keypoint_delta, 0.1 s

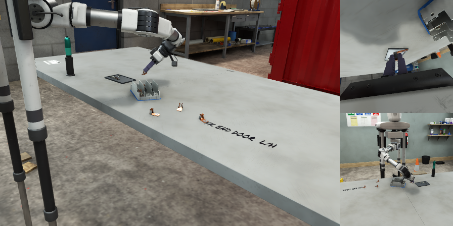R -103 372 1482, -65 75 15, -23 -1 -97, 9. Base. Camera 1210, 2 38 92, 100 -4 0

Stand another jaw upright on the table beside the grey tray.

R493537512493494499496495516 B500500500
